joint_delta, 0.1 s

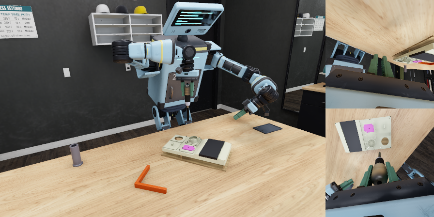R joints 127 46 -100 123 -78 86 -56, 391 -177 1050, 0 1 -100, -75 -67 -1, 34. L joints 84 27 -76 67 -65 92 76, 468 104 884, -54 -49 -68, 65 -76 4, 12. Torso joints 462. Base. Camera 1203 -731 1294, -85 42 -31, 46 89 -5

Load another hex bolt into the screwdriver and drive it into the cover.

R483586478534463498450466 L516539476536434483484500 B500500500
